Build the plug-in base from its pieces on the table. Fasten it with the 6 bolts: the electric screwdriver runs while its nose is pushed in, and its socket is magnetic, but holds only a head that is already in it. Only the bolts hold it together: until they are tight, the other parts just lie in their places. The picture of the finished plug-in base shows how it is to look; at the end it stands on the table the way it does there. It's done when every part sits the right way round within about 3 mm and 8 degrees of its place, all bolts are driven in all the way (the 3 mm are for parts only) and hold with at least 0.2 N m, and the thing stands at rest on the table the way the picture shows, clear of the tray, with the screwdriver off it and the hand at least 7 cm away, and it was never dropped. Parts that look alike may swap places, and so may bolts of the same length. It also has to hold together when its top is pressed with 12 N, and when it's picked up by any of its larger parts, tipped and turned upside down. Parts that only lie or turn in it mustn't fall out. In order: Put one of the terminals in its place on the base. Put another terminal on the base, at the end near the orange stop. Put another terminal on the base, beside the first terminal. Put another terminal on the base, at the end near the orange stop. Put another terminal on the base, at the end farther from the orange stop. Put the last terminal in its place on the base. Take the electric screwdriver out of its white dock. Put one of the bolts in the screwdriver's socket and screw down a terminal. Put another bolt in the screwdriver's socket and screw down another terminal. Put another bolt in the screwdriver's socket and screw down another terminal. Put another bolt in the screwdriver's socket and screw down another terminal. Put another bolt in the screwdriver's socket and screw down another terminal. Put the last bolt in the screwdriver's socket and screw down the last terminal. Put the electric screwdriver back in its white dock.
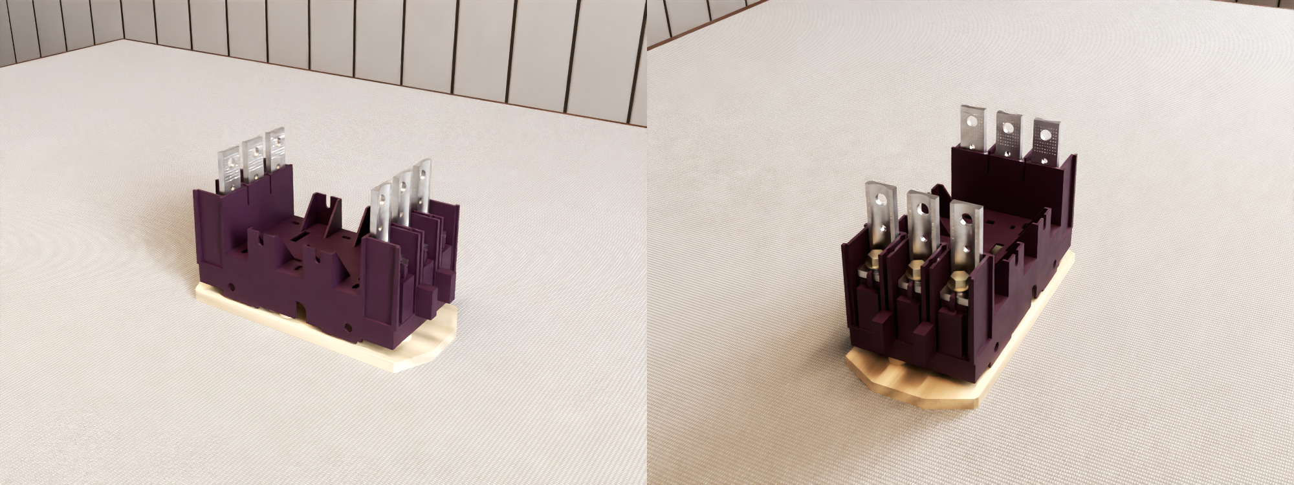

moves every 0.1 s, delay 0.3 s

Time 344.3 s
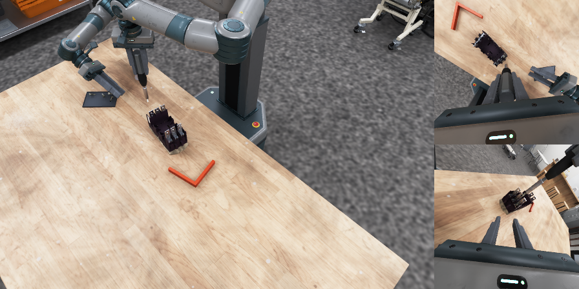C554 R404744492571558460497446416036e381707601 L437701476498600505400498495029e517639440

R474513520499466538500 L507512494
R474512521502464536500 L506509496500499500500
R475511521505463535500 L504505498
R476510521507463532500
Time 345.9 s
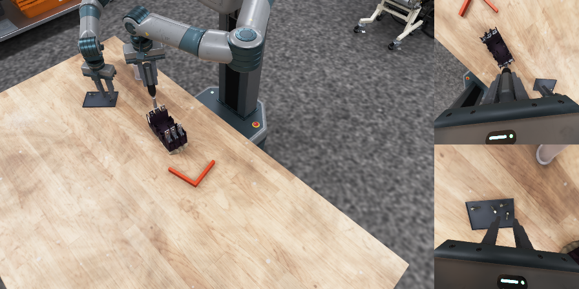C554 R382763509500600501598500479036e373690593 L443710472497600506403498476029e525644438

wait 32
R500501501500500500477
R500506501500499500500
R501511501
R501516501
R501517501499499500500
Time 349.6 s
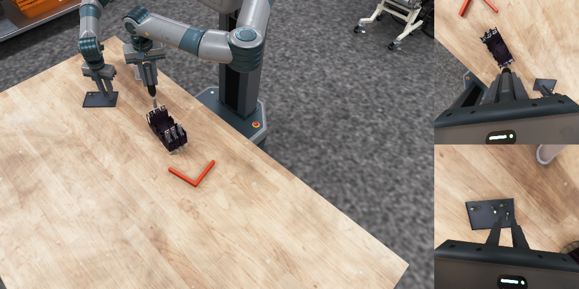C554 R382764509500600501598500479013e373690593 L443710472497600506403498476029e525644438

R501516501
R501512501
R501507501
hold
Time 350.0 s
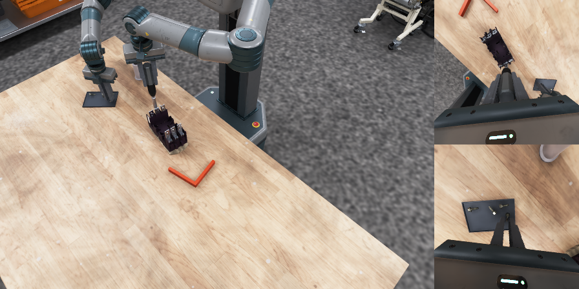C554 R382769509500600500598500480013e374692593 L443710472497600506403498476029e525644438

hold
R500500501500500500487
hold
hold
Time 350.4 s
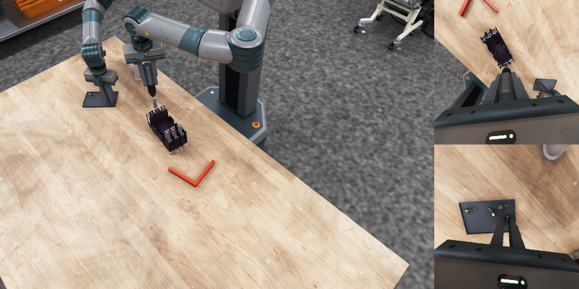C554 R383771509500600500598500480013e374693593 L443710472497600506403498476029e525644438

hold
hold
hold
R501500501
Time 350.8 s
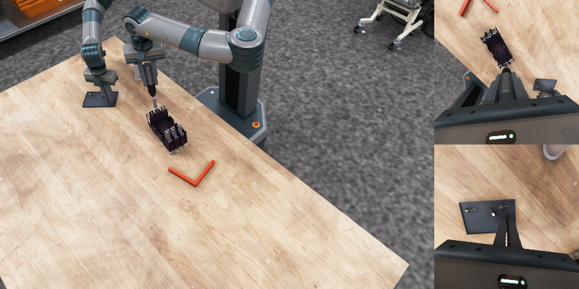C554 R382771509500600500598500480005e374693593 L443710472497600506403498476029e525644438

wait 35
L501499501
L501501501
L501503500
L502505500
L502505499
L502505499
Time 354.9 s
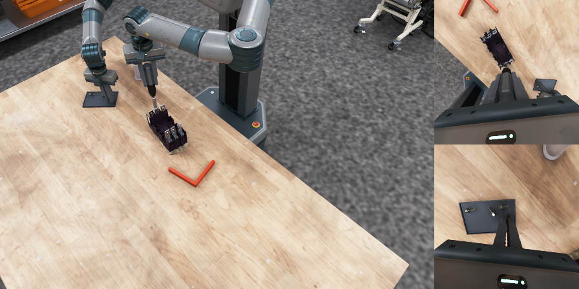C554 R382771509500600500598500480005e374693593 L443710472497600506403498476029e525644438

L502505499
L501505500
L501505500
L501504500
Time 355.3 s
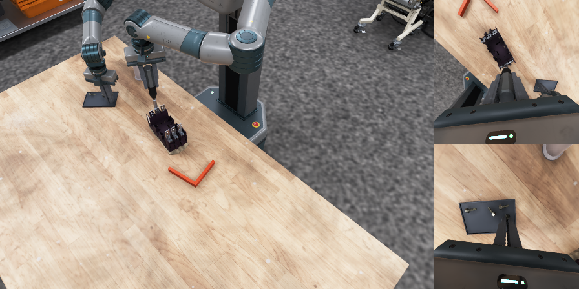C554 R382771509500600500598500480005e374693593 L444712472497600506403498476029e525645438

L501504500
L501505501
L501505501
L501505502
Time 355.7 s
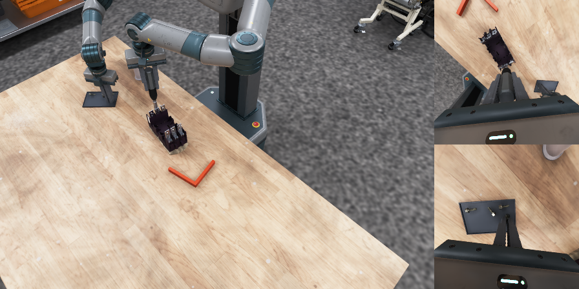C554 R382771509500600500598500480005e374693593 L444714471496600507403498476029e526647438

L500504503498500499500
L500502504
L499501505497500498500
L498500505497500498500
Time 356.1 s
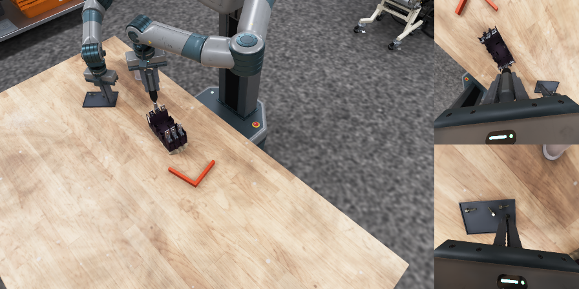C554 R382771509500600500598500480005e374693593 L444716472496600507403498476029e526648438

L498500505497500498500
L498501504498500498500
L499502504
L499502503499500499500
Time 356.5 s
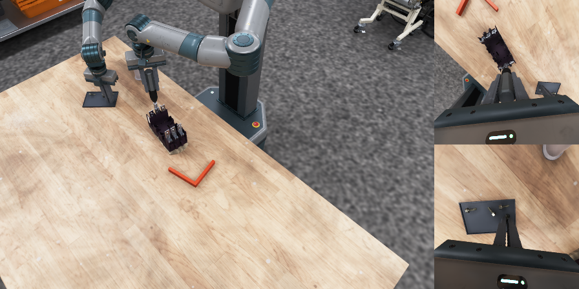C554 R382771509500600500598500480005e374693593 L443718473498600504403499476029e524648438

L499503502
L499503502
L500503501
hold
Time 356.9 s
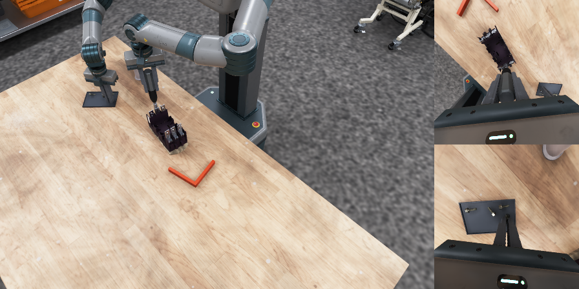C554 R382771509500600500598500480005e374693593 L443719473500600502403500476029e521648439

L501503501
R500499501 L500498501
hold
hold
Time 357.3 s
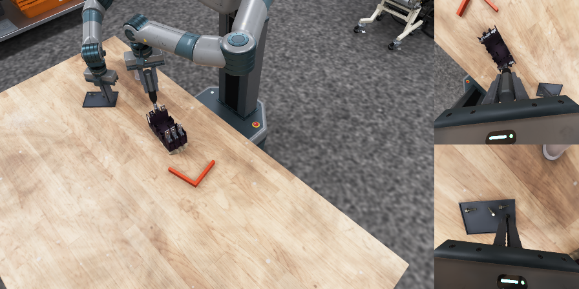C554 R383771509500600500598500480005e374693593 L442719474500600502403500476029e521648439

hold
hold
hold
hold
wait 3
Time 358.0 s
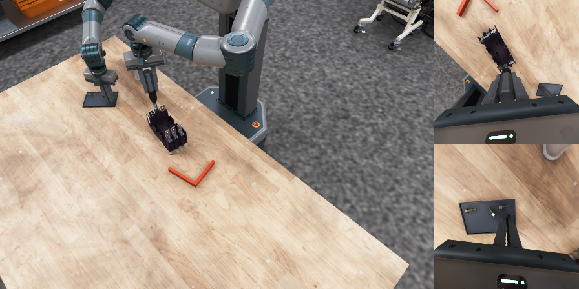C554 R382771509500600500598500480005e374693593 L442719473500600502403500476029e520648439

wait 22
R501496501
R501490501
R502480500499502499500
R504469499499504498500
R510465494497513493500
R518466489494523486500
R525472483492532480500
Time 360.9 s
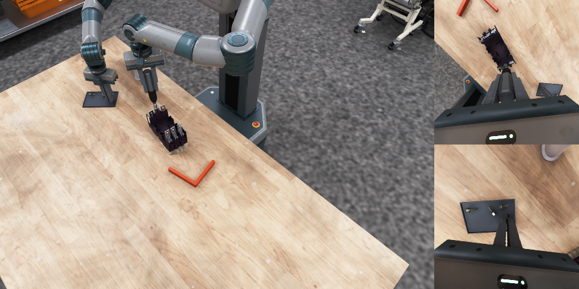C554 R383769509500600500598500480005e374692594 L442719473500600502403501476029e520648439

R530478479491538476500
R532482477492540474500
R532483476494541472500
R532483477496540470500 L501501502
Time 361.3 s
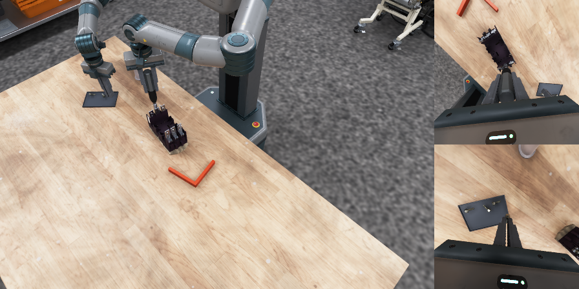C554 R387759506510599494591488461005e372691595 L442719473500600502403500476029e520648439

R531482477498539468500e514528509 L501503502
R531482478500538466500 L501505502
R531482479502536465500 L501506502
R531482480505534463500 L501506501
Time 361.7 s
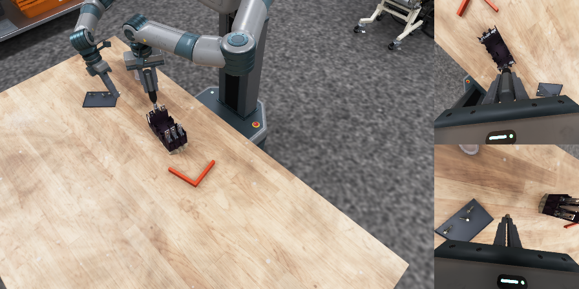C554 R397754499532592478559462429005e374697599 L442719473500600502403501476029e520648439

R530482479506532462500 L500506501
R530482479508530460500 L500506501
R531481478509528459500
R531480478511525458500
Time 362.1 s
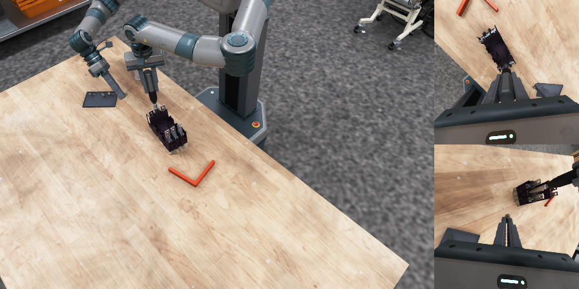C554 R407748492551577462510450414005e379706602 L442720474500600501403500476029e520649439

R530480478512522457500
R530484477511519460500
R532492476510516465500 L501505501
R532501475507512474500 L501505501
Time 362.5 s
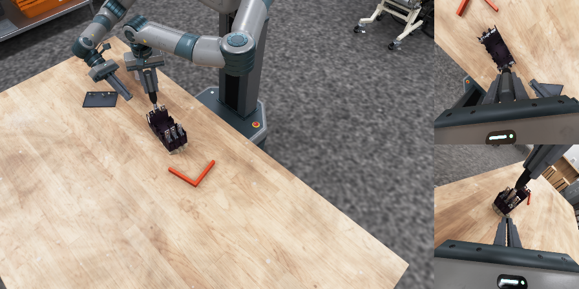C554 R416743485566555450464465414005e386714602 L442720474500600501403501476029e520649439

R531511476505507484500 L501505501
R528516478 L501505501
R525517480 L501506501
R518515486
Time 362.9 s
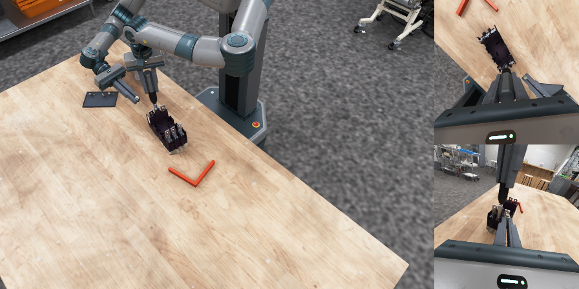C554 R426739477574533442440494420005e394722600 L442721474500600501403501476029e520649439

R512512491
R505509497
R502506499 L500506501
R500504501
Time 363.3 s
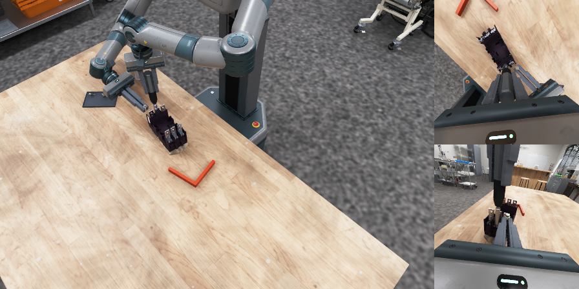C554 R434744471575529440438500422005e401725594 L442721474500600502403500476029e520650439

L501506501
hold
hold
hold
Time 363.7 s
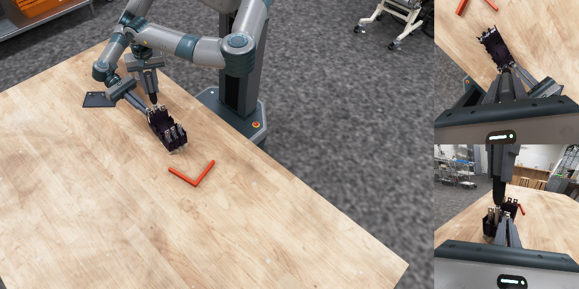C554 R435747470575529440437500422005e402726593 L442721474500600502403500476029e520650439

hold
hold
hold
hold
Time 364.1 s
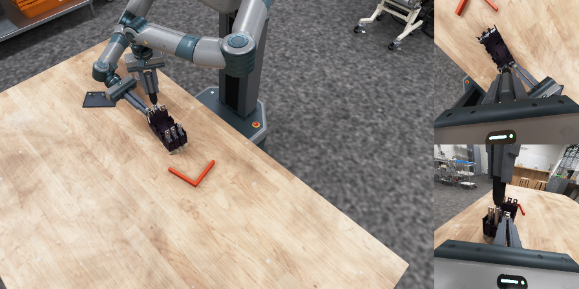C554 R435747470575529440437500422005e402726593 L442721474500600502403500476029e520650439

hold
hold
hold
L500503501
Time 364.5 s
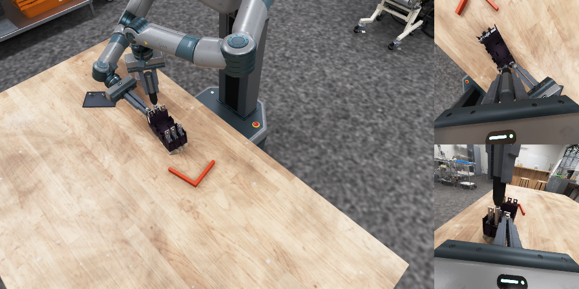C554 R435747470575529440437500422005e402726593 L442722474500600502403500476029e521650439

L500501501
L500499501
L500498501
L500498501
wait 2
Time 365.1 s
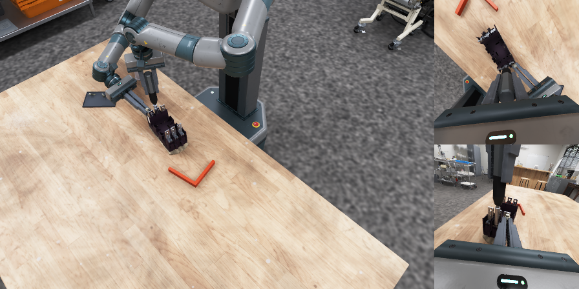C554 R435747470575529440437500422005e402726593 L442721474500600502403500476029e520650439

hold
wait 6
L500500501
L501499501
L501498501
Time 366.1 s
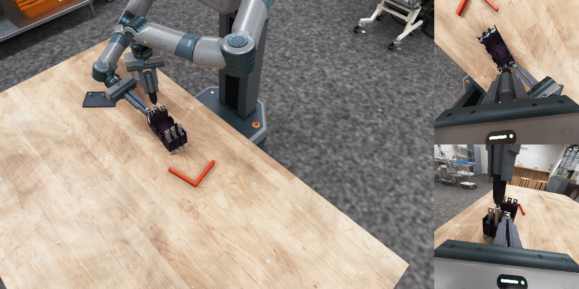C554 R435747470575529440437500422005e402726593 L442721474500600502403500476029e520650439

L501496501
L501493501
L501491501
L501489502
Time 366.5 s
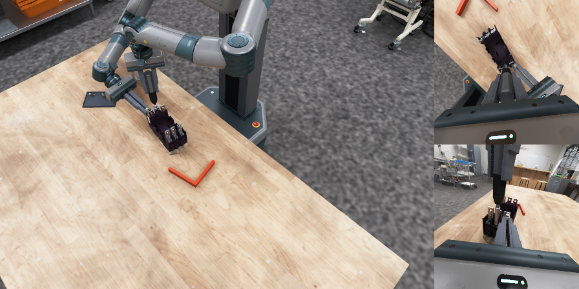C554 R435747470575529440438500422005e402726593 L442721474500600502403500476029e521650439

hold
hold
L500497501
hold
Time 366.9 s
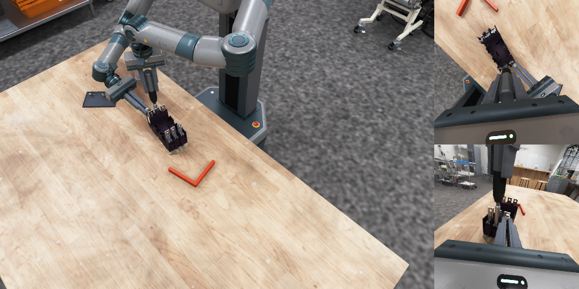C554 R435747470575529440438500422005e402726593 L442719474500600502403500476029e521649439

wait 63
R498501503 L501495501
R495498506 L501491500
R488492511 L501481500
R480484518 L500470500
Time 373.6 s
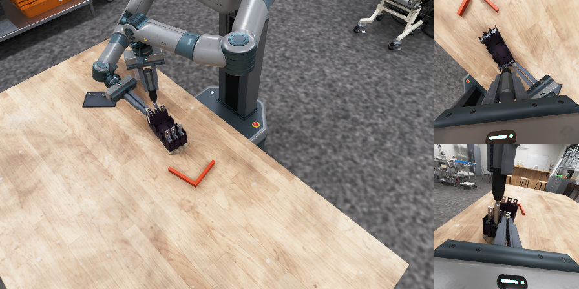C554 R435747469575529440437500422005e402726593 L442718474500600502403500476029e521648439

R473476528499498499500 L499457504499501500500
R470472538498495497500e483493521 L498446508499504500500
R476477547496488492500 L494448520499509500500
R487487554493480487500 L488459535500516500500
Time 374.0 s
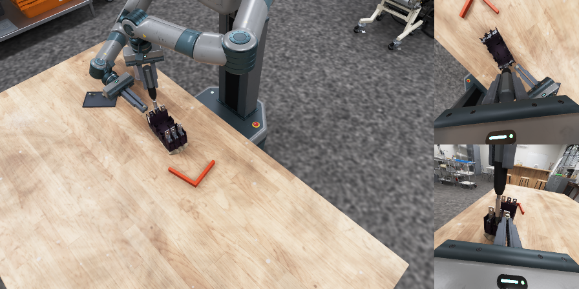C554 R431744472574530440437500422005e400725596 L443713473500600502403500476029e521646439

R498497554491475483500 L483473548500522499500e461483513
R504503551490473481500 L479484554500526499500
R510504540491477484500 L479489554500527500500
R518503527493482488500 L481491550500526500500
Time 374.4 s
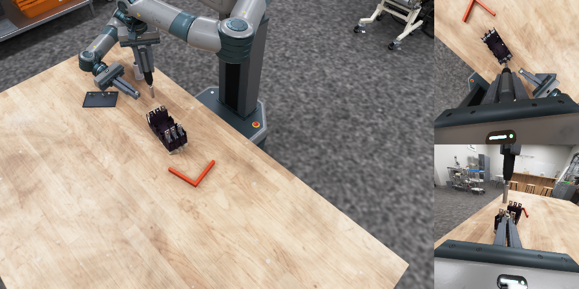C554 R424738487584521449448502415005e395723602 L440698480500600501401500486029e517638440

R521501514496489493500 L485495543501522500500
R520500505 L489501535501517500500
R514500501 L493506524501512500500
L496510514
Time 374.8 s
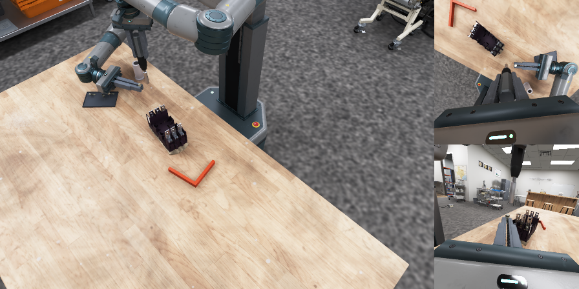C554 R427740498595502469469500405005e398723596 L434695496501600501401501515029e504635445

L499508506
hold
L501501501
hold
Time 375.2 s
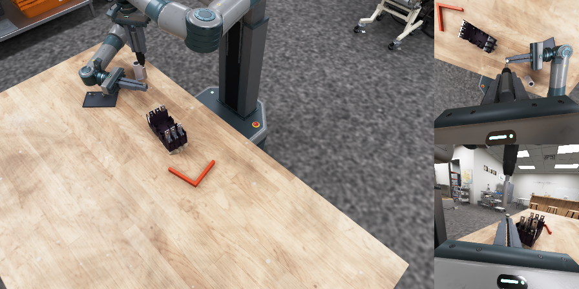C554 R431740499596500472472500404005e400724594 L431697503501600502404501528029e496636449

hold
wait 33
R501499501499500500509
R503498503
R505496506
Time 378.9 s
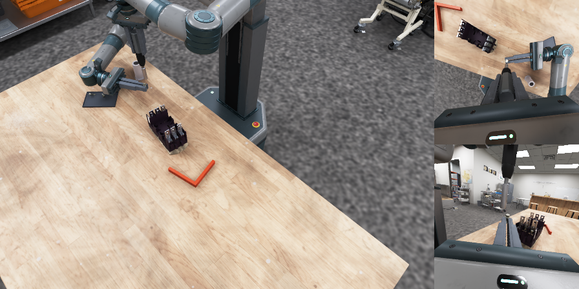C554 R431740499596500472472500404005e400725594 L431698503501600502404501528029e496637449

R507493510500500500509
R507491511
R506489510
R504488507500500500509
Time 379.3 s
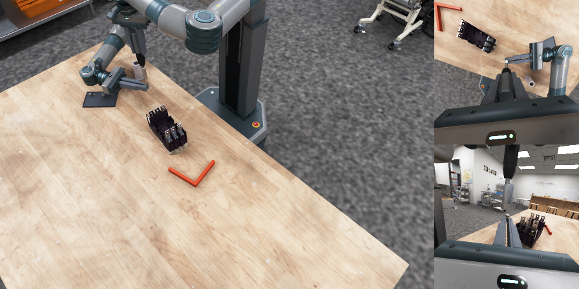C554 R432740499596500472472500404005e400725595 L431698503501600502404501528029e496637449

R503489503
R502491502
R501491501
R501491501
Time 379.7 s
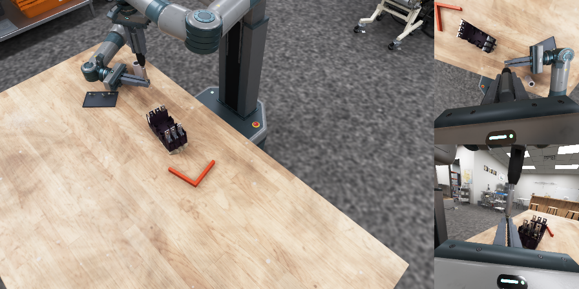C554 R434737502596500472472500404006e400726600 L431698503501600502404501528029e496637449

R501491501 L501499501499500501500
R501492501
R500493501
R499494501
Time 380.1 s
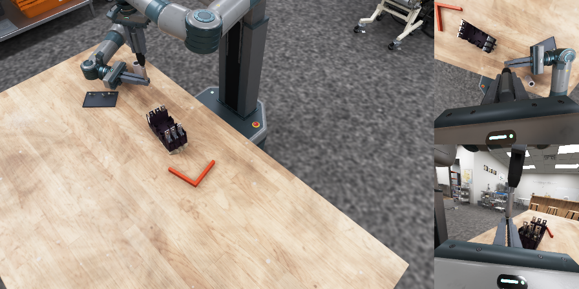C554 R434735502596501472472500404006e399726600 L431698503502600502404501528029e496637449

R498495501
R498495502
R499496501
hold
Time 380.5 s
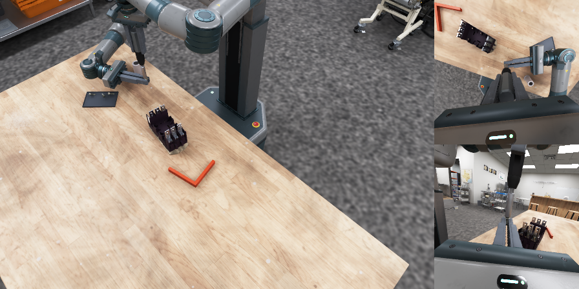C554 R433734502596501472472500404006e399726601 L431697503500600502404500528029e496637449

R501498501
R502502501500499499509
hold
R501502500
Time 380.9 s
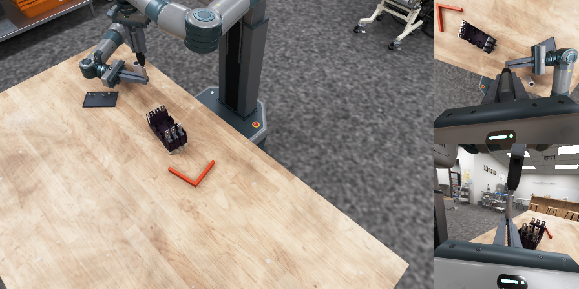C554 R433733502596501472472500404006e398726601 L431698503501600501404501528029e496636449

R501501501500500500500
hold
R501500501
hold
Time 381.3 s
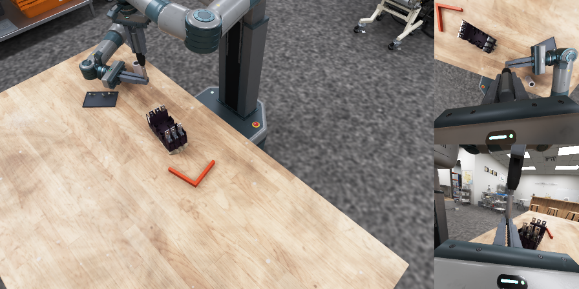C554 R433734502596500473473500404006e399726600 L431698503501600501404501528029e496637449

hold
hold
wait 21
R501500501500500500514
R501500501500500500511
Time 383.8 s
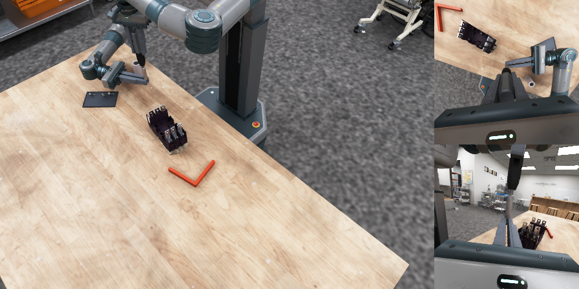C554 R433734502596500473473500404006e399726600 L431698503501600501404501528029e496637449

hold
hold
hold
R497498502
R492498504
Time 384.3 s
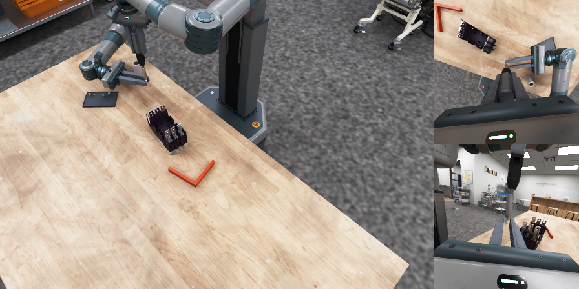C554 R433735502596500473473500404017e399726600 L431698503501600501404500528029e496637449

R481499506501500502500 L501495501
R471501509502501504519 L501491500
R462506511507501510500 L504486497500497500500
R457511513513502518500 L507483491501494500500e511490495
R455516514520503526500e462468513 L513489482501488500500
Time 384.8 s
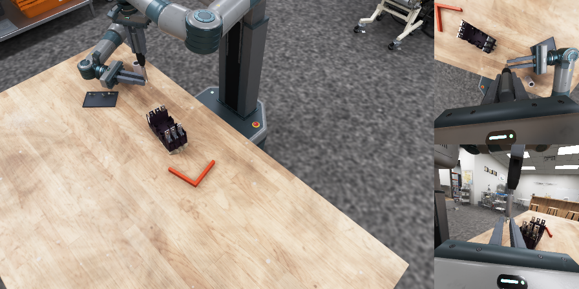C554 R429734503596501473473500404017e398725600 L431698503501600501404500528029e496637449

R455519513524505532500 L519500472502482501500
R456521513526506536500 L524511464502477501500
R455521512526508537500 L527517459503475501500e549514480
R453520511525509538500 L528518459503475501500
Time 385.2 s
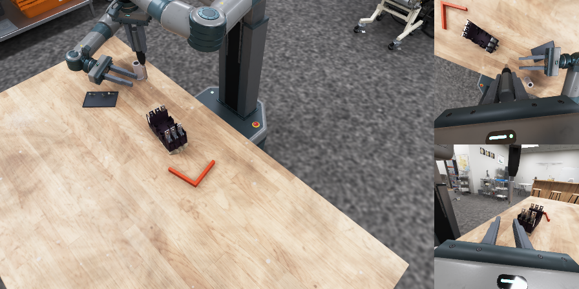C554 R416738507593522472470508405036e389718603 L433694500500600502402500521029e499634448

R451520512523511538500 L528518462502476501500
R450518512522512538500 L524516468502480501500
R449518513521513538500 L520516474501484500500
R449516513520514539500 L515516480501489500500
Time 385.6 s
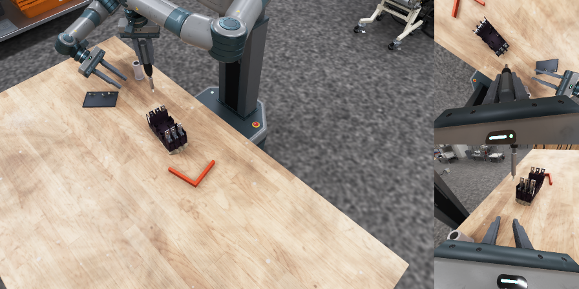C554 R402745511574563478457520412036e378707607 L441700487498600505400499494029e513638442

R449515514518515539500 L512516486500494500500
R452513513516514537500 L509514491
R458512512513513533500 L506511494
R469515509510509525500 L504506497
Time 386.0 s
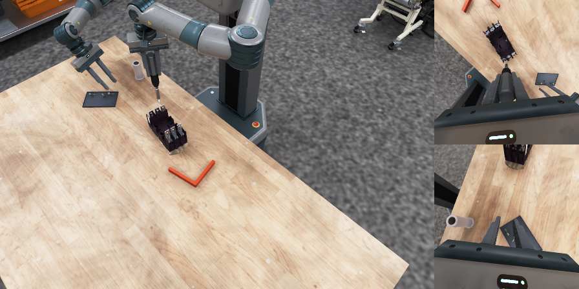C554 R386751514539591488437517424036e371697607 L447705479497600506403498477029e525642438

R480521507506506517500 L502503499
R490522504
R496519503
R499511502
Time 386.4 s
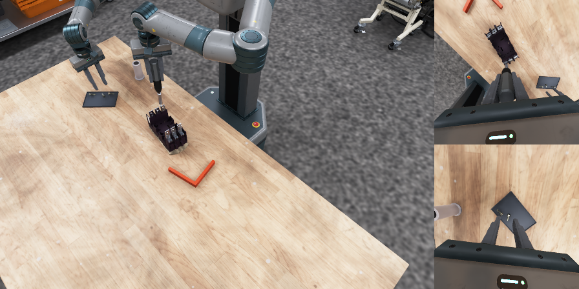C554 R374756518506600499424504435036e369691604 L448709477496600506403498476029e528645438

hold
R501502501
hold
hold
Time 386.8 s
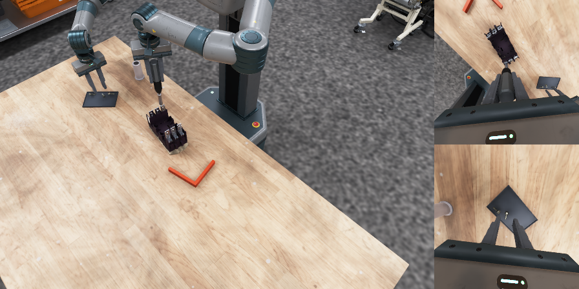C554 R372762518501600500423501436036e370693603 L448710477497600506403498476029e528645438

R501499501
hold
hold
hold
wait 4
